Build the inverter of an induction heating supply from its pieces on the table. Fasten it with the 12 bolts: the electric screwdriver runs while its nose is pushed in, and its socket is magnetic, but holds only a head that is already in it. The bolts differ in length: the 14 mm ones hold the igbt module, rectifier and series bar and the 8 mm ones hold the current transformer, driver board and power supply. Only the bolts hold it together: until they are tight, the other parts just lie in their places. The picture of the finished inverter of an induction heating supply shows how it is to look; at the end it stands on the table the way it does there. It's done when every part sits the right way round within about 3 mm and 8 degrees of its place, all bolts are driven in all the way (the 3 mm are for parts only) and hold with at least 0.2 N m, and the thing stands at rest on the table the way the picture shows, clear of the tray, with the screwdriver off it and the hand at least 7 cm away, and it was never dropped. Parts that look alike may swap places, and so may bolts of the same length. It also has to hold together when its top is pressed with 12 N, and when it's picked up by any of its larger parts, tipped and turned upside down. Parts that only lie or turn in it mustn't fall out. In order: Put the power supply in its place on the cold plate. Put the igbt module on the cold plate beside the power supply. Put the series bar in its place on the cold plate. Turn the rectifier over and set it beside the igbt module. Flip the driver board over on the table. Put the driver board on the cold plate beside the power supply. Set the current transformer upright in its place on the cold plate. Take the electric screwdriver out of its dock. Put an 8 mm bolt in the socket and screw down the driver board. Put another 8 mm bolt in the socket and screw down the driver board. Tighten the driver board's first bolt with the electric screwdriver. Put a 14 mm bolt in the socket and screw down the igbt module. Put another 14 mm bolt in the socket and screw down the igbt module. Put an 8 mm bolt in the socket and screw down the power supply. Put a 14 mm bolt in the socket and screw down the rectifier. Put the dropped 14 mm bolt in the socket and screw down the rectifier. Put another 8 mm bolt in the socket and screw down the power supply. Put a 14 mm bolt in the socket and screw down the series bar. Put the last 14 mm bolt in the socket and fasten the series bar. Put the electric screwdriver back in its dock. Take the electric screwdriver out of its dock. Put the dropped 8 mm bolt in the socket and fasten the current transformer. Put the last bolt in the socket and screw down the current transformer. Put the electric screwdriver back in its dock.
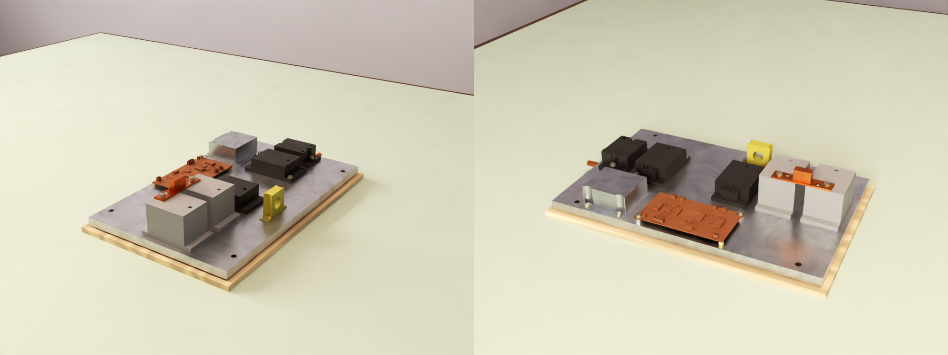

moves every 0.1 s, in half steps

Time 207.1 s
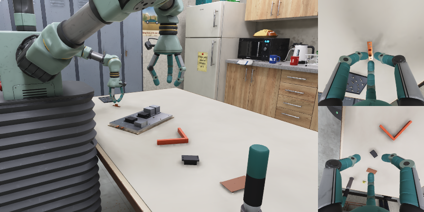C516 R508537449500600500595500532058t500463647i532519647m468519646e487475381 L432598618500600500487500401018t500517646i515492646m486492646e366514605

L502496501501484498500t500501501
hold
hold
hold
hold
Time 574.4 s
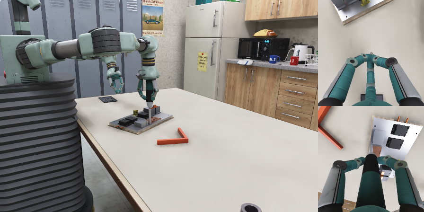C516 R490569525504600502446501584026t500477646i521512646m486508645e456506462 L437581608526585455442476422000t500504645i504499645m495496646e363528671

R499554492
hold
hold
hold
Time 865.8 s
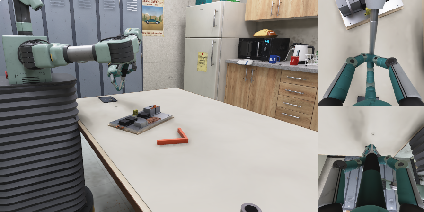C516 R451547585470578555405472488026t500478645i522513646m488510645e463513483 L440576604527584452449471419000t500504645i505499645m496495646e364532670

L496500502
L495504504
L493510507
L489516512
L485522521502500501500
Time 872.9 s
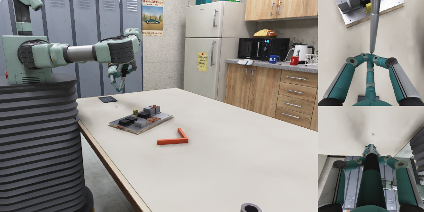C516 R451547585471578555405472488026t500478645i522513646m488510645e463513483 L439577606526584453449471419000t500504645i505499645m496495646e364532670

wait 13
L497498498
L498498496
L499496494
hold
L498494496
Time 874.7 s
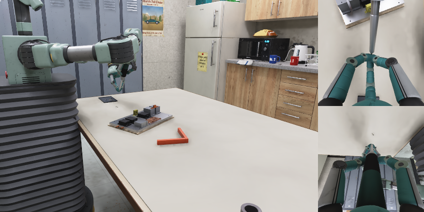C516 R451547585471578555405472488026t500478645i522513646m488510645e463513483 L440577606527584453448471419000t500504645i505499645m496495646e364532670

L498494496
hold
hold
L497496498
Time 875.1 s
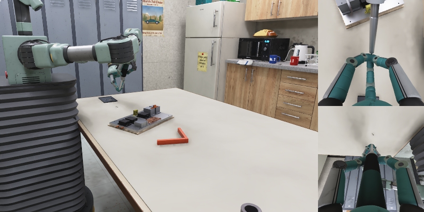C516 R451547585471578555405472488026t500478645i522513646m488510645e463513483 L440577605527584453449471419000t500504645i505499645m496495646e364532670

hold
hold
L497498498
L500498497
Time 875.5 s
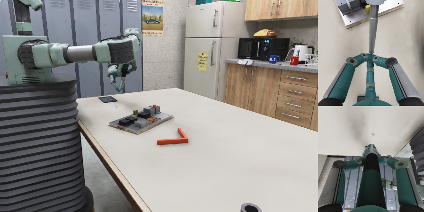C516 R451547585470578555405472488026t500478645i522513646m488510645e463513483 L440577605527584453449471419000t500504645i505499645m496495646e364532670

L500498500
hold
L498496503
L496496502
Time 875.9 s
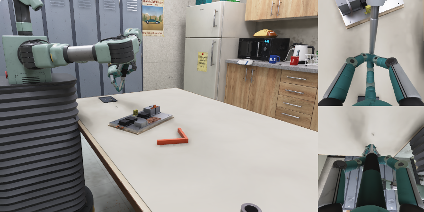C516 R451547585471578555405472488026t500478645i522513646m488510645e463513483 L440576605526584453448471419000t500504645i505499645m496495646e364532670

L494496501
L494498498
L495498497
L496500495
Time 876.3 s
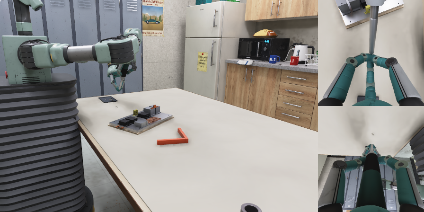C516 R451547585470578555405472488026t500478645i522513646m487510645e463513483 L439576605527584453449471419000t500504645i505499645m496495646e364532670

L498500496
L501500498
L502498501
L502496501
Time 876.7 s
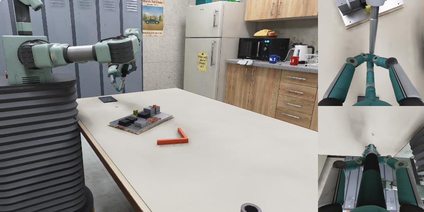C516 R451547585470578555405472488026t500478645i522513646m488510645e463513483 L440577605527584453448471419000t500504645i505499645m496495646e364532670

L497494500
hold
hold
L497496498
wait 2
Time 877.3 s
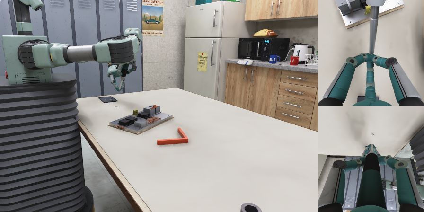C516 R451547585471578555405472488026t500478645i522513646m488510645e463513483 L440576605527584453449471419000t500504645i505499645m496495646e364532670

L497500500
L495504504
L493510507
L490514510
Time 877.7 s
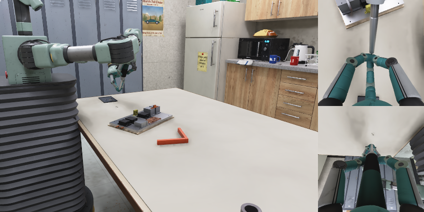C516 R451547585470578555405472488026t500478645i522513646m488510645e463513483 L439577606526584453449471419000t500504645i505499645m496495646e364532670

L485522521
L480526528
L478530536
L478530536
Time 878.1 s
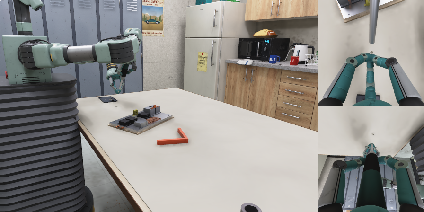C516 R451547585471578555405472488026t500478645i522513646m488510645e463513483 L437582610526584453449471419000t500504645i505499645m496495646e360534672

L483520527
hold
hold
hold
hold
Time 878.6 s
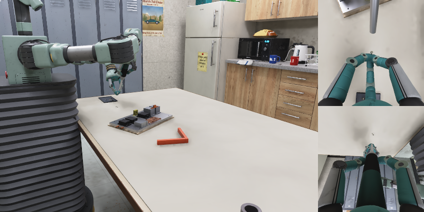C516 R451547585471578555405472488026t500478645i522513646m488510645e463513483 L435584613527584453448471419000t500504645i505499645m496495646e357536673

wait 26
Ri464476471
hold
hold
hold
hold
hold
Ri463477471
hold
hold
hold
hold
hold
hold
hold
hold
hold
hold
hold
hold
hold
L500494493
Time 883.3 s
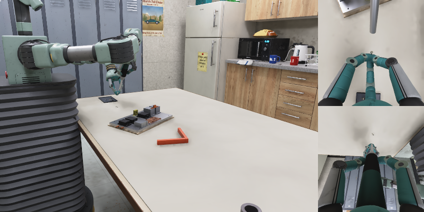C516 R451547585471578555405472488026t500478645i522513646m488510645e463513483 L435584613527584453448471419000t500504645i505499645m496495646e357535673

L504488488
L509480480
L511474474
L513472470
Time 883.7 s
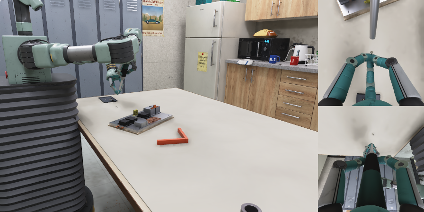C516 R451547585471578555405472488026t500478645i522513646m488510645e463513483 L437582610527584453448471419000t500504645i505499645m496495646e359535672

L513472470
L510476475
L507480483
L504486488
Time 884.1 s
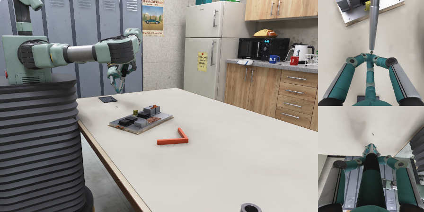C516 R451547585471578555405472488026t500478645i522513646m488510645e463513483 L439579607527584453449471419000t500504645i505499645m496495646e363533671

L501488496
hold
hold
hold
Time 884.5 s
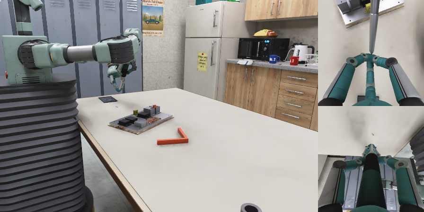C516 R451547585471578555405472488026t500478645i522513646m488510645e463513483 L439577606526584453448471419000t500504645i505499645m496495646e363532670

hold
hold
L497498498
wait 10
L498496499
L500496497
L500494497
L500494497
L500494497
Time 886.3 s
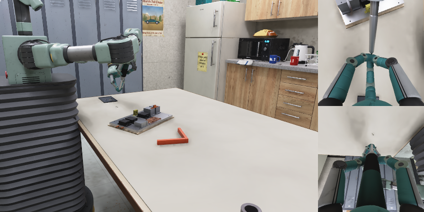C516 R451547585471578555405472488026t500478645i522513646m488510645e463513483 L439577605527584453448471419000t500504645i505499645m496495646e364532670

hold
hold
hold
L500498497
hold
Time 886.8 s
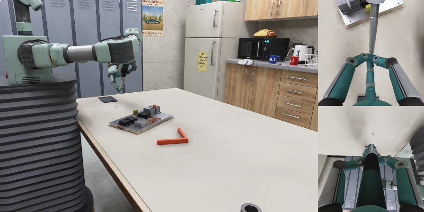C516 R451547585471578555405472488026t500478645i522513646m488510645e463513483 L440577605527584453449471419000t500504645i505499645m496495646e364532670

L500496500
hold
L496494502
hold
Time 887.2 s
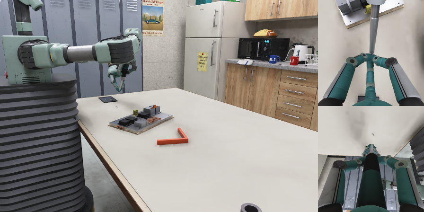C516 R451547585471578555405472488026t500478645i522513646m488510645e463513483 L440576605527584453448471419000t500504645i505500645m496495646e364532670

L493498500
L495498497
L496500495
L500500497
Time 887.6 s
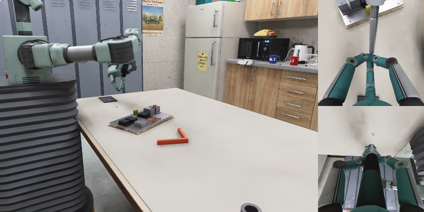C516 R451547585470578555405472488026t500478645i522513646m488510645e463513483 L440576605527584453449471419000t500504645i505499645m496495646e364532670

hold
L502498501
L499496502
hold
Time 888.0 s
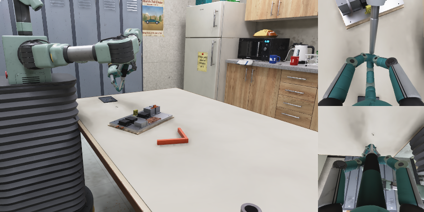C516 R451547585471578555405472488026t500478645i522513646m488510645e463513483 L440577605526584453448471419000t500504645i505499645m496495646e364532670

L494494501
hold
L497496498
hold
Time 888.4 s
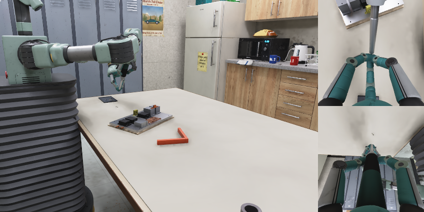C516 R451547585470578555405472488026t500478645i522513646m488510645e463513483 L440576605527584453449471419000t500504645i505499645m496495646e364532670

L500498497
hold
L500496497
L498498499
L496502502
L495506504
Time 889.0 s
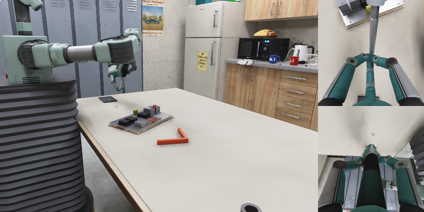C516 R451547585471578555405472488026t500478645i522513646m488510645e463513483 L440576605527584453448471419000t500504645i505499645m496495646e364532670

L493510507
L488516514
L483524525
L479528534
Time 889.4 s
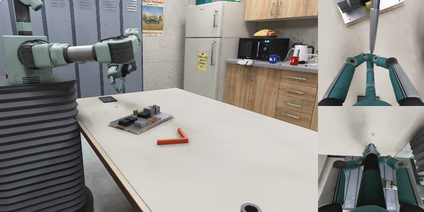C516 R451547585471578555405472488026t500478645i522513646m488510645e463513483 L439579607527584453449471419000t500504645i505499645m496495646e362533671

L476532537
L477526533
L485516521
L490506510
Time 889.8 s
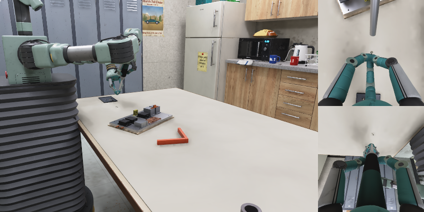C516 R451547585471578555405472488026t500478645i522513646m488510645e463513483 L436584612527584453449471419000t500504645i505499645m496495646e357535673

hold
hold
hold
hold
hold
hold
hold
hold
hold
hold
hold
hold
hold
hold
hold
hold
L498498499
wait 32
R498494499501496496500 L498496496
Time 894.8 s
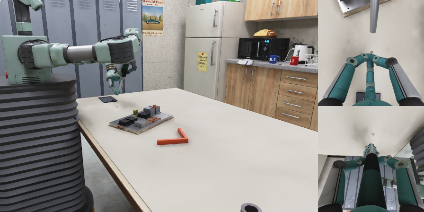C516 R451547585471578555405472488026t500478645i522513646m488510645e463513483 L435584613527584453448471419000t500504645i505499645m496495646e357535673

R497496498506482487500 L502490490
R497496498511468478500 L507484483
R495496497514458473500 L512478476
R495496497515454472500 L512474472
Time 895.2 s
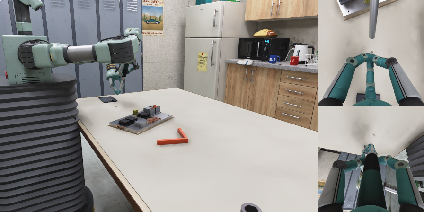C516 R451547585470578554406484471026t500478645i522513646m488510645e463513483 L437582610527584453448471419000t500504645i505499645m496495646e359535672

R495496497518452471500 L513472470
R497496498516456474500 L512472472
R497496498511470481500 L511476478
L506482485
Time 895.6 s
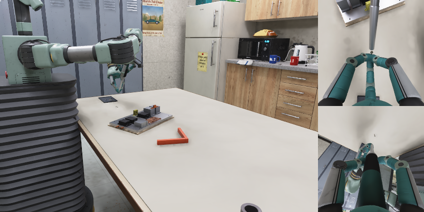C516 R451547584469578554413499451026t500478645i522513646m488510645e463513484 L439578606527584453448471419000t500504645i505499645m496495646e363533671

L501486491
hold
hold
hold
hold
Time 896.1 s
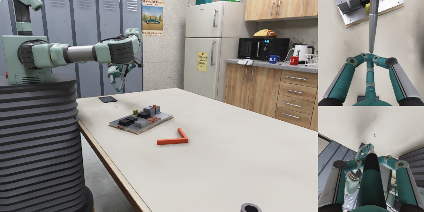C516 R451547584469578554414500450026t500478645i522513646m488510645e463513484 L439577606527584453448471419000t500504645i505499645m496495646e364532670

hold
hold
hold
hold
Ri463476470
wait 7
L500496497
L501496498
L502496497
L502494497
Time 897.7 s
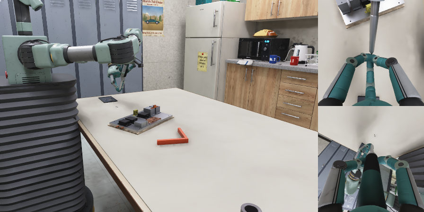C516 R451547584469578554414500450026t500478645i522513646m488510645e463513484 L440577605527584453449471419000t500504645i505499645m496495646e364532670

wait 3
L498496499
hold
L497494500
L496494499
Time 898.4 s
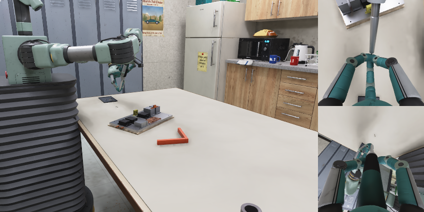C516 R451547584469578554414500450026t500478645i522513646m488510645e463513483 L440577605526584453449471419000t500504645i505499645m496495646e364532670

hold
L495496497
L498498496
L500498497
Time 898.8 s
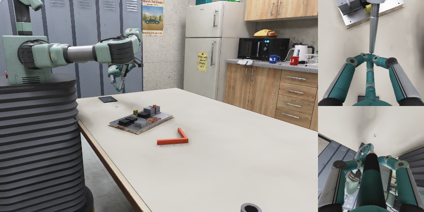C516 R451547584469578554414500450026t500478645i522513646m488510645e463513483 L440577605527584453449471419000t500504645i505499645m496495646e364532670

L501498498
hold
L499494502
hold
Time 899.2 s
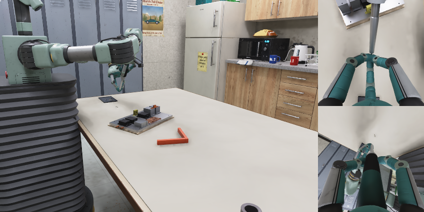C516 R451547584469578554414500450026t500478645i522513646m488510645e463513483 L440577605526584453449471419000t500504645i505499645m496495646e365532670

L496492502
L496494499
L494496498
L496498495
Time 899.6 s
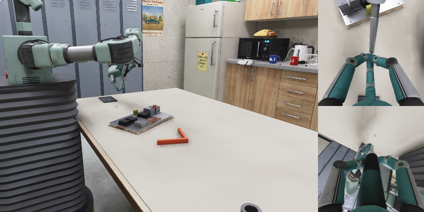C516 R451547584469578554414500450026t500478645i522513646m487510645e463513483 L440576605526584453449471419000t500504645i505499645m496495646e364532670

hold
hold
L498496499
L498494499
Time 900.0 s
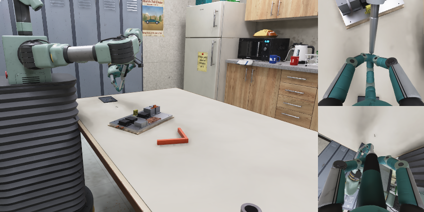C516 R451547584469578554414500450026t500478645i522513646m488510645e463513483 L440577605527584453449471419000t500504645i505499645m496495646e364532670

hold
L500494497
hold
L497500500
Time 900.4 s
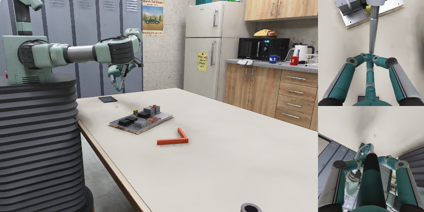C516 R451547584469578554414500450026t500478645i522513646m488510645e463513483 L440576605526584453449471419000t500504645i505499645m496495646e365531670

L497504505
L494510508
L492514511
L486522520
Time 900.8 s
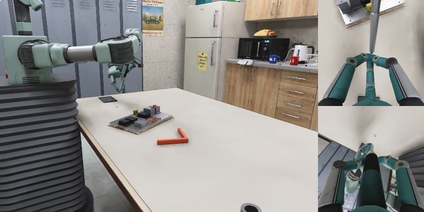C516 R451547584469578554414500450026t500478645i522513646m488510645e463513484 L440578606527584453448471419000t500504645i505499645m496495646e364532670

L479528529
L476530537
L475530539
L480520528
